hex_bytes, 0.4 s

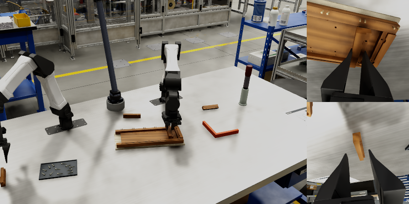R -585 818 988, 17 89 -42, 92 1 38, 40. L 95 820 1259, 3 99 -14, 99 0 16, 21. Camera 873, 1 48 88, 100 -2 0

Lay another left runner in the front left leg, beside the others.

88883791E8325498308C77FA7FE8627FB8217F0DBC
